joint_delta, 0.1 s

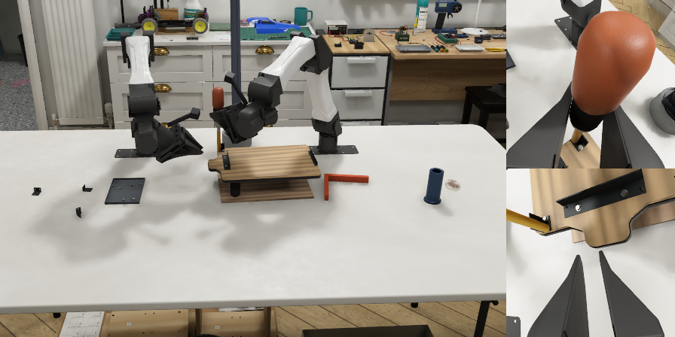R joints 9 13 105 76 48 94, 320 -114 129, -29 63 -72, 95 9 -30, 17. L joints 39 24 88 72 25 87, 239 -64 207, -59 -69 -42, -77 64 2, 29. Camera 1876 -40 835, -90 5 -44, 5 100 0

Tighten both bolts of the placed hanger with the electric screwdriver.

R500500500500500500501 L500500500500500500489
